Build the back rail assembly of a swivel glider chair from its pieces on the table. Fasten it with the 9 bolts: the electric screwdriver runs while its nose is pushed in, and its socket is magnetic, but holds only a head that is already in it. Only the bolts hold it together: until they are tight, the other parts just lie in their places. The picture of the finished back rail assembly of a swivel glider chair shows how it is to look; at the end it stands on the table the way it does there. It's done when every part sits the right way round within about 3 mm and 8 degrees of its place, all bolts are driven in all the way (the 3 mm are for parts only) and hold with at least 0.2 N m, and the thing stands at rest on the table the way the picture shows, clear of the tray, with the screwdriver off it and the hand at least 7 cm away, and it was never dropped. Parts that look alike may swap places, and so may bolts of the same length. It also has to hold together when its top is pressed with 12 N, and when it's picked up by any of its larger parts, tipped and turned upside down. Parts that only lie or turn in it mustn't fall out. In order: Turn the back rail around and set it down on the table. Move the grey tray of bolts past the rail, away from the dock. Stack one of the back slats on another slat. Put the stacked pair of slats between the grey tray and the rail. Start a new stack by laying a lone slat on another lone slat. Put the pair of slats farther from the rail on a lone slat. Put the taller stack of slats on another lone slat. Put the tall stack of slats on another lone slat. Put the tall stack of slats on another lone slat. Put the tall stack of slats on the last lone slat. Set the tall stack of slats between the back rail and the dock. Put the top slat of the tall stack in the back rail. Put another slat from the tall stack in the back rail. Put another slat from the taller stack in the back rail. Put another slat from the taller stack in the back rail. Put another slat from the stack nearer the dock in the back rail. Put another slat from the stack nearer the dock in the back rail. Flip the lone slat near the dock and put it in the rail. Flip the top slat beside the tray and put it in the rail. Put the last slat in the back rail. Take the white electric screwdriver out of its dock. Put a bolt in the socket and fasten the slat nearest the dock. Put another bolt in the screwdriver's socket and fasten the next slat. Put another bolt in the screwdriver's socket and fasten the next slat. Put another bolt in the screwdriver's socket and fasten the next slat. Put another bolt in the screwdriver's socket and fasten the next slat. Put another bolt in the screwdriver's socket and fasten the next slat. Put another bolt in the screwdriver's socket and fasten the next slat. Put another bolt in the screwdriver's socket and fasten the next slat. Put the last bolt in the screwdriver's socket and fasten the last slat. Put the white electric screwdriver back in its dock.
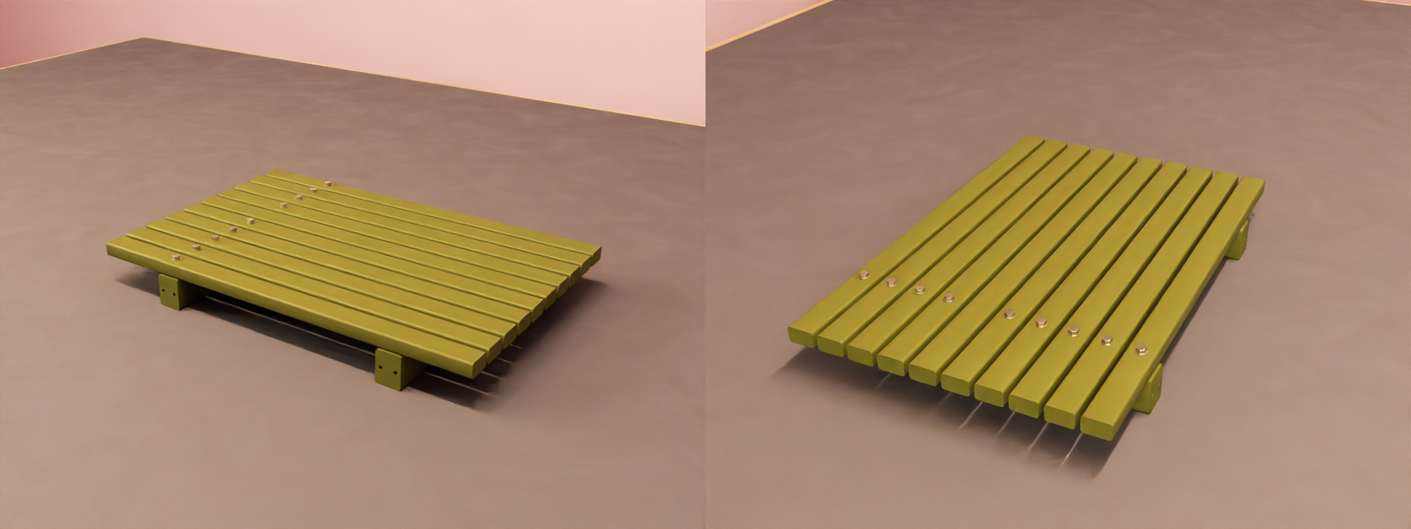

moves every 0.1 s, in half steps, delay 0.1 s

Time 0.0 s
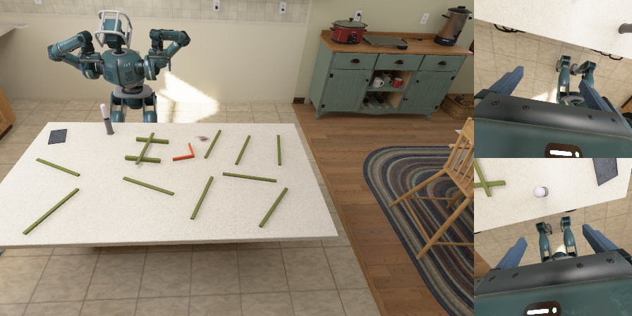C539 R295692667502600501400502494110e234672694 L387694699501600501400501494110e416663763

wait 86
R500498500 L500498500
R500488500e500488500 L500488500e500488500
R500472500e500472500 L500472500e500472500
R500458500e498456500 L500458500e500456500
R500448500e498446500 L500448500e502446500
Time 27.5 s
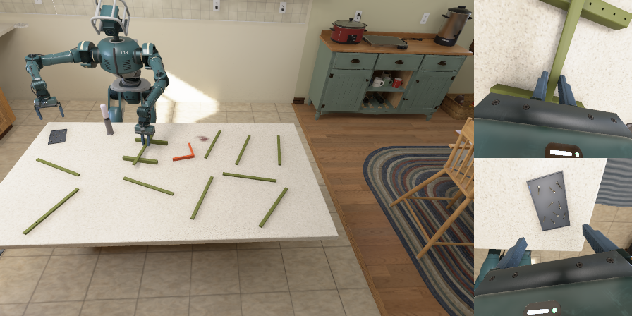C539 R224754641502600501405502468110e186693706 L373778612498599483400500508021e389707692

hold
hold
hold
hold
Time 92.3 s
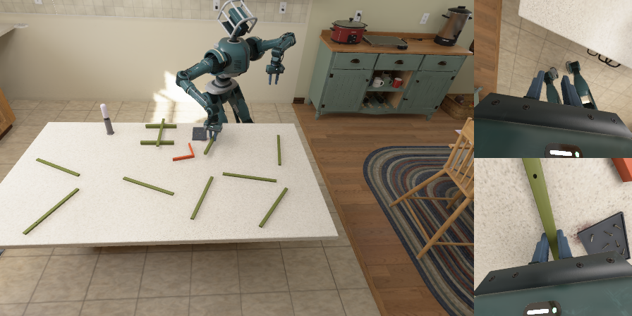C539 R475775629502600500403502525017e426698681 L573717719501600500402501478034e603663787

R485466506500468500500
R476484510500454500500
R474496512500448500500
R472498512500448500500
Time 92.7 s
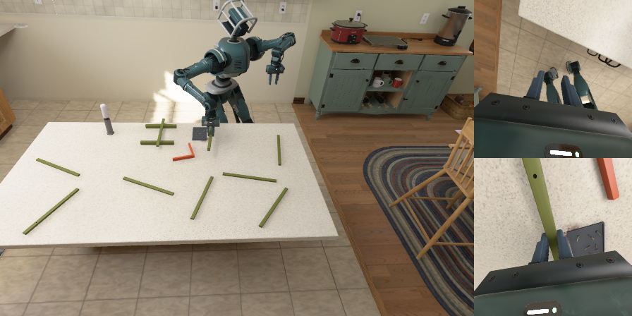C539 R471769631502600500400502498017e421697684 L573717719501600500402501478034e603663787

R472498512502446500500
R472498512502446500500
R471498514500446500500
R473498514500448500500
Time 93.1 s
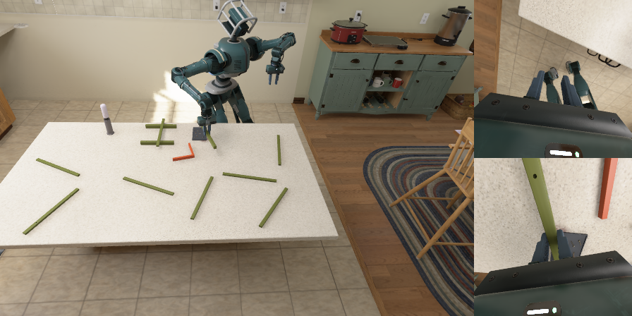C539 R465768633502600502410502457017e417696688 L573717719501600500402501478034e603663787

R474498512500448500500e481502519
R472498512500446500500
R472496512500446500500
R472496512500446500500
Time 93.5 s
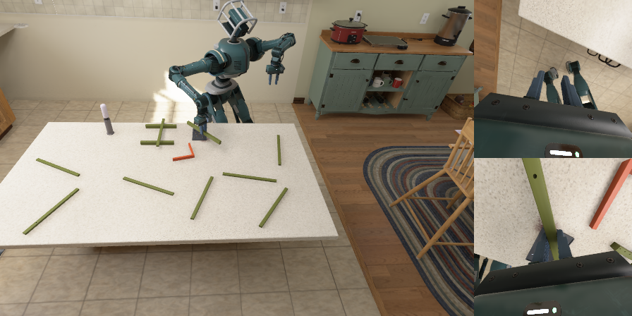C539 R459768636501600502434502425017e413696692 L573717719501600500402501478034e603664788

R472500512500446500500e483500519
R472500510500446500500
R470498509500446500500
R472498512500446500500
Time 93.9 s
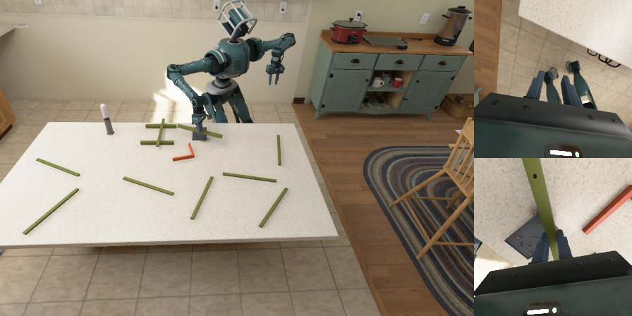C539 R454768638500600502466502406017e409695696 L573717719501600500402501478034e602664788

R472498512500446500500
R474496512500446500500e484502522
R474496512500446500500 Le502494498
R472498512500448500500e487500520
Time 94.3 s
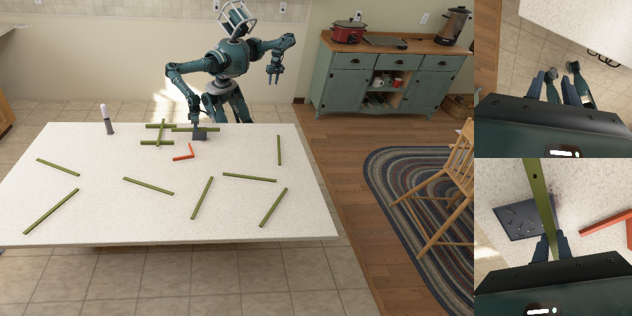C539 R447767641499600502512502401017e406694701 L573717719501600500402501478034e602664788

R472500512500446500500
R472498512500446500500
R472496512500446500500
R472498512500446500500
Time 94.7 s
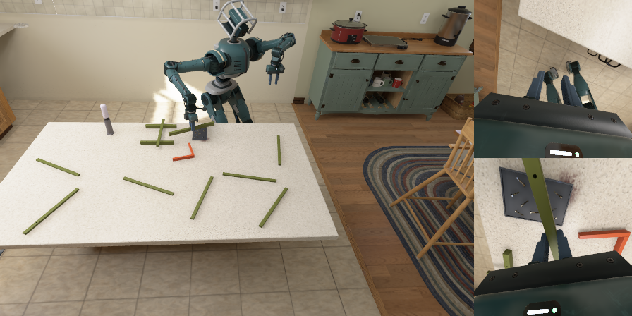C539 R441767643499600501551502414017e403693705 L573717719501600500402501478034e603664788

R474498512500446500500
R474498512500446500500e489502520
R474498512500446500500
R474498512500446500500
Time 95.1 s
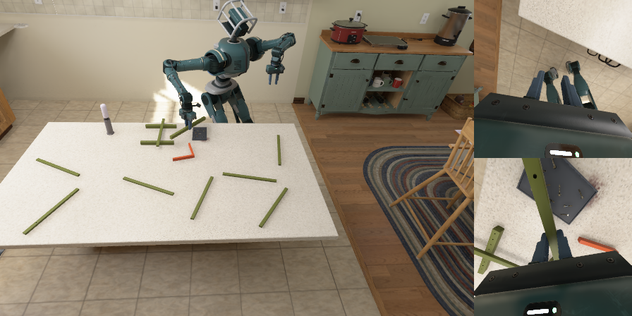C539 R436767646498600501578502438017e400693710 L573717719501600500402501478034e603664787

R471500514500446502500
R472498512498446500500
R474500510500448500500e491504521
R476504510500450500500
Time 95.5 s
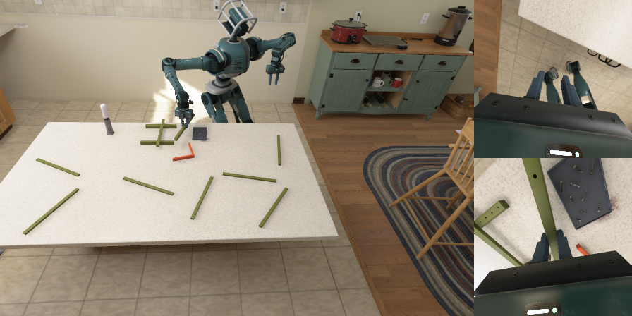C539 R429767649498600499598502480017e398692715 L573717719501600500402501478034e603663787

R481518507500462500500
R487536506500478500500
R496548501500488500500
R498554500
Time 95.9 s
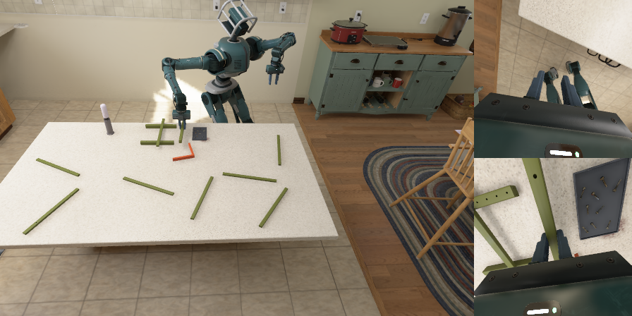C539 R425773651498600499600502505017e397693717 L573717719501600500402501478034e603663787

R498550500
R498540498
R498524498
R500512498
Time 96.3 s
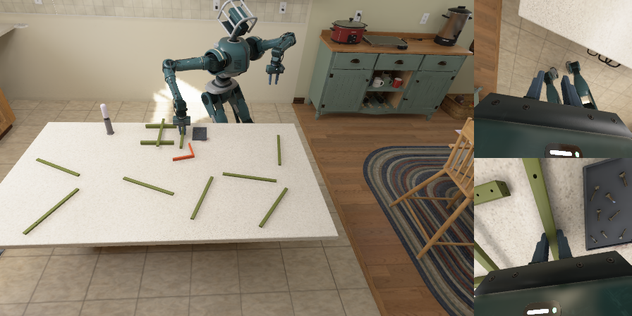C539 R425783651498600499600502506017e399694713 L573717719501600500402501478034e603663787

hold
R502500500500500500519
hold
hold
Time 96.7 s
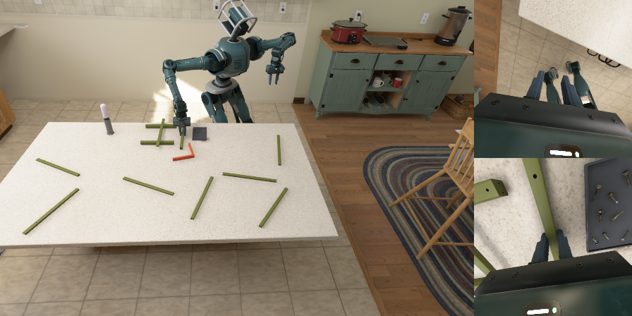C539 R425784651498600499600502506022e399694712 L573717719501600500402501478034e603663787

hold
hold
R498490500
R500476500e494502513
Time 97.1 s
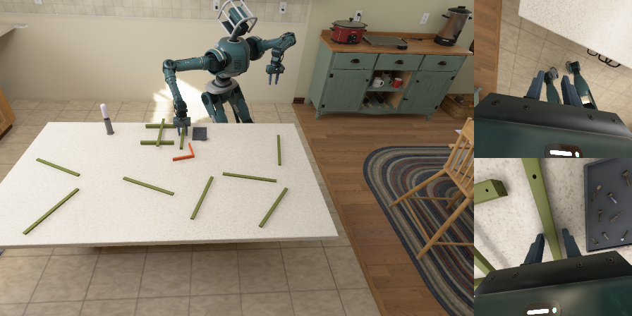C539 R425784651498600499600502506036e399694712 L573717719501600500402501478034e603663787

R500458502500502500500
R500444500500506500500
R500450502500518500500
R503464505500532500500
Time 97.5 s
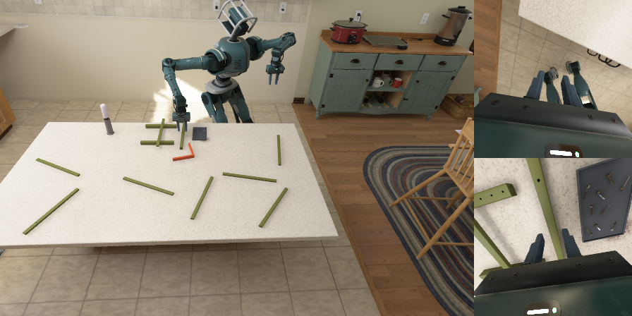C539 R425774651498600499600502502036e398693715 L573717719501600500402501478034e603663787

R503476507502544500500
R503484507502550500500e496502510
R503488509500552500500
R503488509500552500500
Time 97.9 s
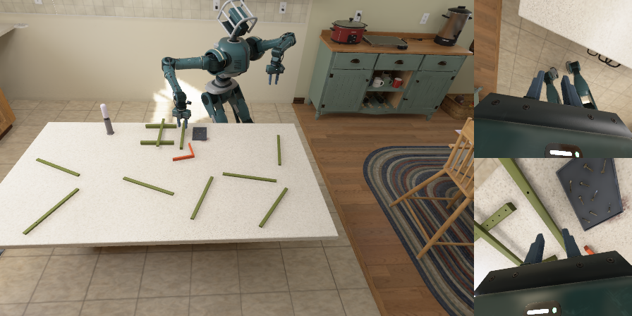C539 R425769652498600500595502468036e397692718 L573717719501600500402501478034e603663787

R501488508500554500500
R501488508500554500500
R503488509500554500500
R503488507500552500500e497502508
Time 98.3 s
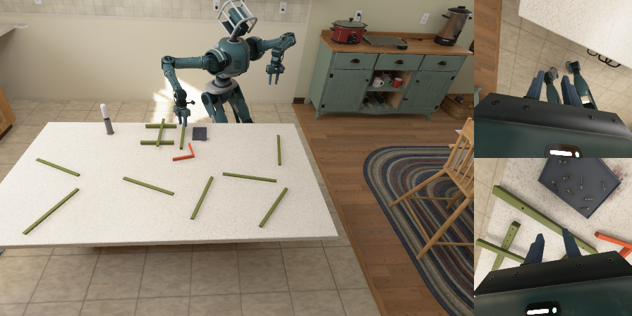C539 R426766653498600500577502437036e396691720 L573717719501600500402501478034e603663787

R503488507500554500500
R503488507500554500500
R503490509500554500500
R503488509500552500500
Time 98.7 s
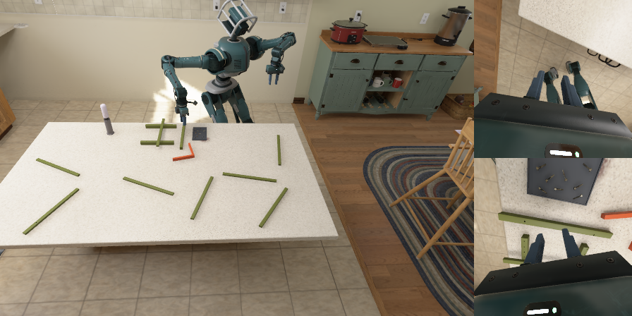C539 R426764655498600501545502411036e396691722 L573717719501600500402501478034e603663787

R503488507500552500500e499502508
R503488507500554500500
R503488509500554500500
R500488510500554498500
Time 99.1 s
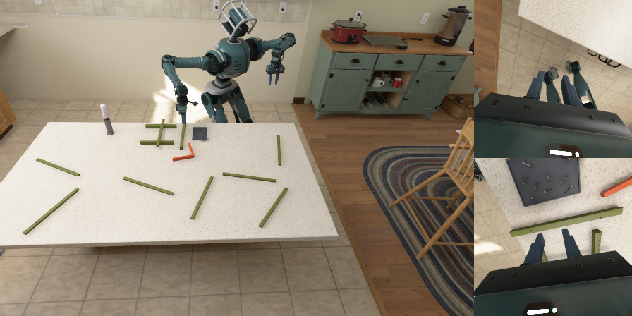C539 R427760656499600501501501400036e395690723 L573717719501600500402501478034e603664787

R503488509500552498500
R503488507500552500500e497502506
R503488507502554500500
R503488509500554500500
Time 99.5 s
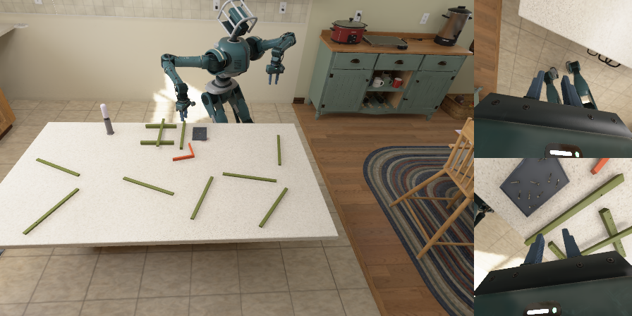C539 R427757658500600501461501408036e395690725 L573717719501600500402501478034e603663787

R503488509500554500500
R503488509500554500500
R503488507500554500500
R503488507500552500500e499502506
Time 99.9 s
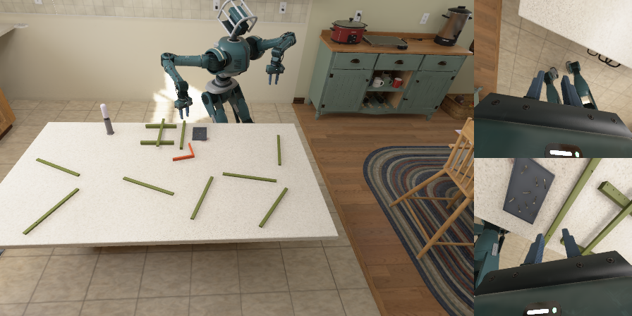C539 R427755660501600501427501432036e394688727 L573717719501600500402501478034e603662787

R501492504500534500500
hold
hold
hold
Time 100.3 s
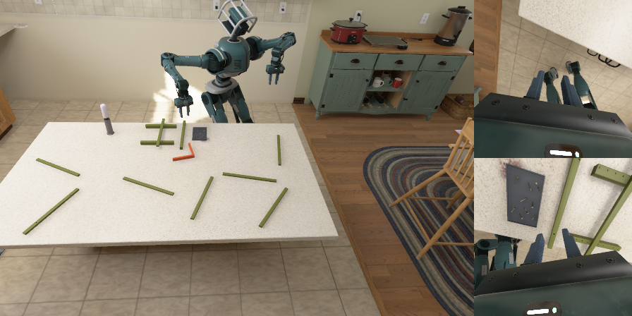C539 R427754660501600501415501448036e394688728 L573717719501600500402501478034e603663787

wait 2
R502500500500502500500
R502496502500522500500
R503490507500542500500
R503488509500552500500
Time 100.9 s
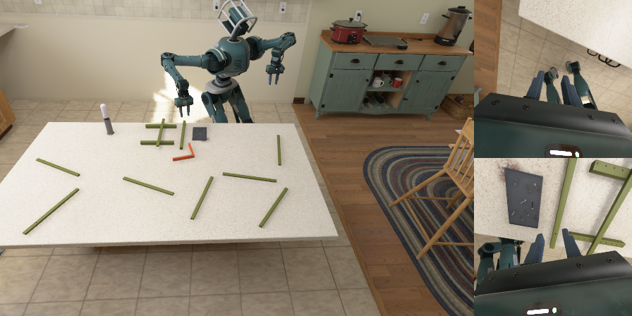C539 R427753661501600501409501458036e394688728 L573717719501600500402501478034e603663787

R501488508500552500500
R501490506500540500500e499502506
R501494504500526498500
R502496502500514498500
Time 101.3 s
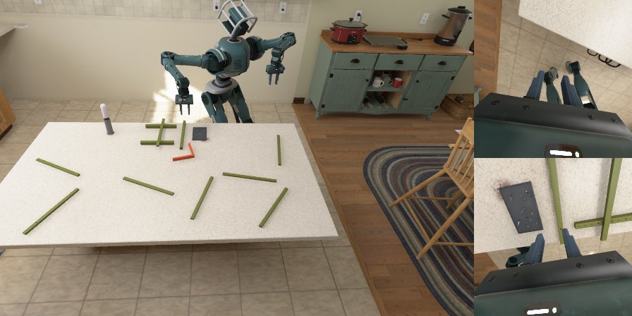C539 R428751663502600500400502490036e394687729 L573717719501600500402501478034e603663787

R500498500
hold
hold
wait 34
R502500498500508500500
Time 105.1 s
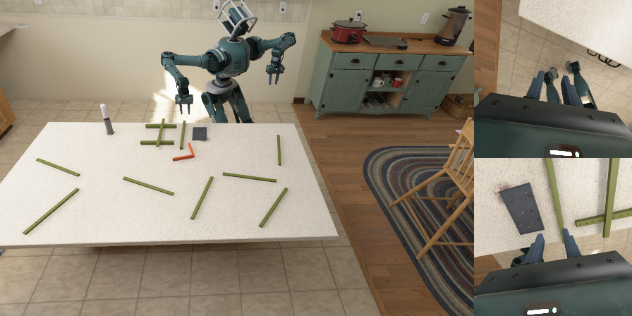C539 R428750663502600500400502494036e394687730 L573717719501600500402501478034e603663787

R507500497500518500500
R509500495500532500500
R513498494500544500500
R515498492500550500500
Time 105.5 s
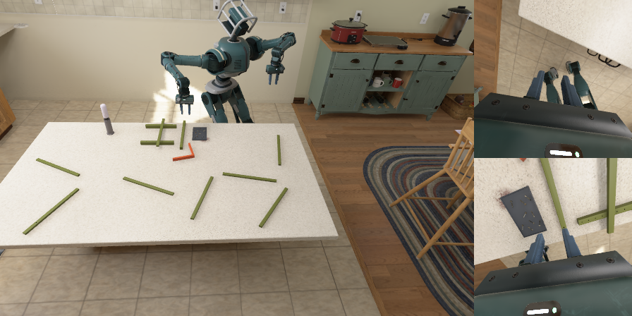C539 R429750662502600500400502508036e394687729 L573717719501600500402501478034e603663787

R517502493500552500500e503504482
R517502493502552500500
R518500491500552500500
R518500491500552500500
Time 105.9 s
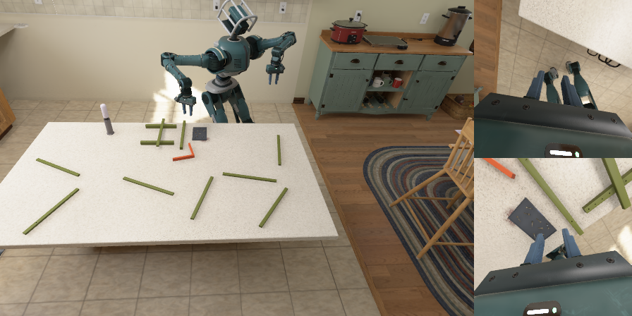C539 R432750661502600500409502542036e395687725 L573717719501600500402501478034e603662787

R517498493500552500500
R515500492500552500500e504506487
R517500493500552500500
R518500491500552500500
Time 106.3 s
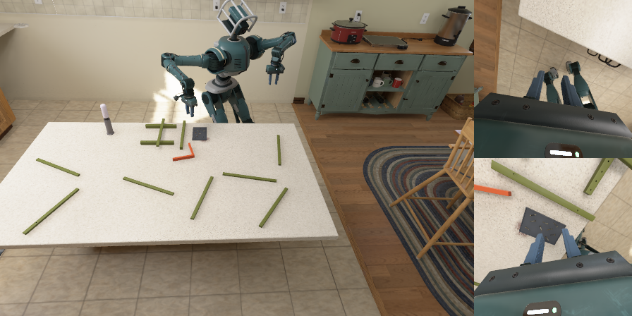C539 R436750659502600499437502577036e396687721 L573717719501600500402501478034e603662787

R520502491500552500500
R517502493500552500500
R517500493500552500500
R517500493500552500500e506506487
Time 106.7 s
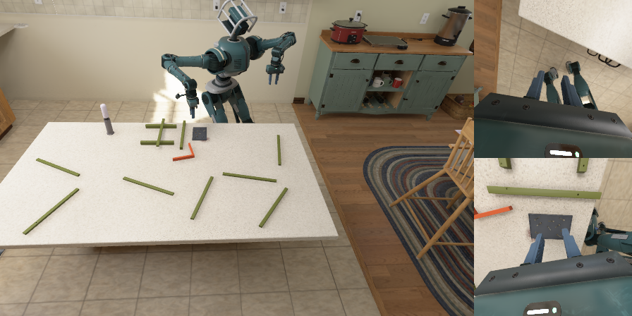C539 R440751658501600499467502594036e397686718 L573717719501600500402501478034e603662787

R515500492500550500500
R511500494500538500500
R509498493498526500500
R505500497500514500500
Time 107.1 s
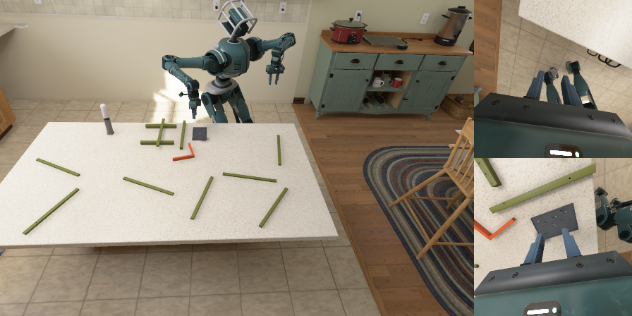C539 R444751656501600498507502600036e399687715 L573717719501600500402501478034e603664787

R500500498500504500500
hold
R500500500
hold
hold
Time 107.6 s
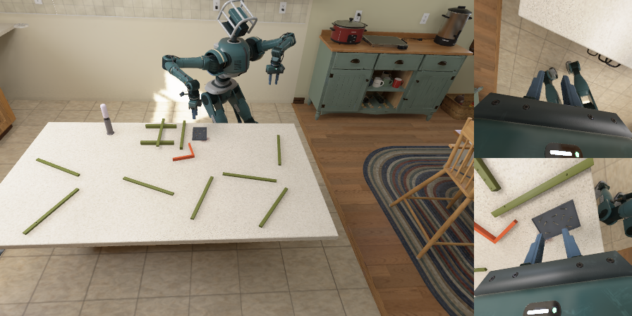C539 R445750656501600498514502599036e399687714 L573717719501600500402501478034e603664787

hold
B504502504
B513508512
B523514522
B533520530
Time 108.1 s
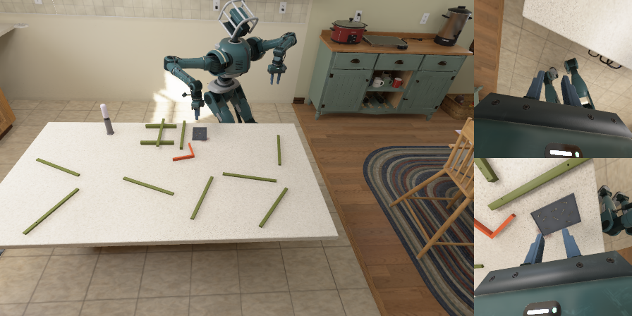C539 R452751654501600498511502599036e403687712 L578717720502600500403502476034e605664789

B540526538
B547530544
B550532548
B553535551
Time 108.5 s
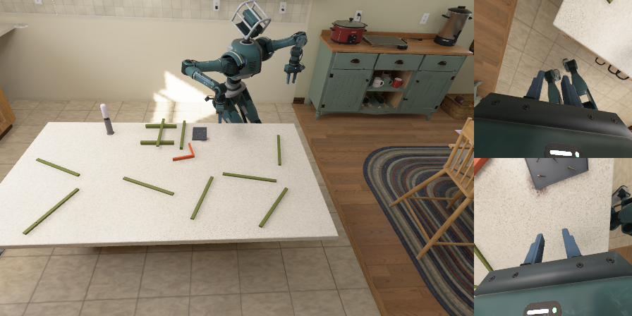C539 R491750646501600498499502600036e432687699 L609717728501600500407501464034e625664798

B553535551
B551533549
B548531546
B541527540
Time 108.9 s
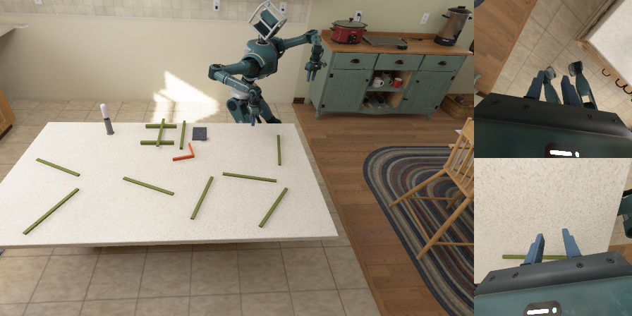C539 R537750643501600498485502599036e476687686 L642717740501600500412501452034e651664814

B533521532
B525516524
B515509514
B507504505
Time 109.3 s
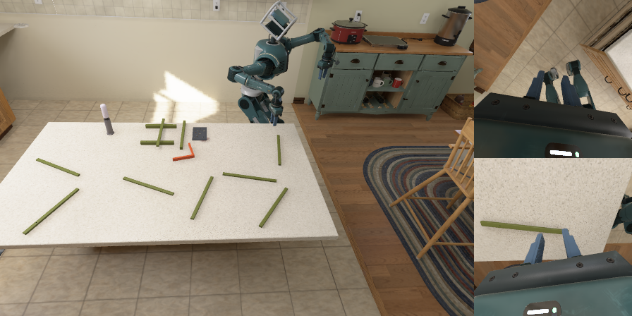C539 R573750646501600498474502597036e506687682 L667718753501600501418501443034e667664827

B507503497
B516508490
B528514485
B539519480
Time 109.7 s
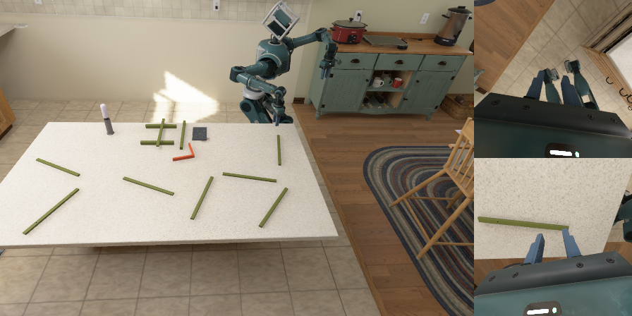C539 R575751646502600498476502597036e511687683 L671717752502600501417502444034e672664827

B547523475
B552525472
B555526471
B557527470
